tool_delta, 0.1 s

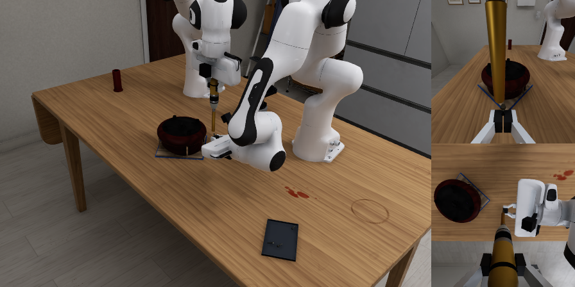R 11 526 1190, -1 100 -1, 66 0 -75, 30. L 22 721 1183, -65 18 74, 75 0 66, 2. Camera 859, 1 53 85, 100 -3 0

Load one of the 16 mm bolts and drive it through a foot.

R500500501501501500471 L500500500500500500498
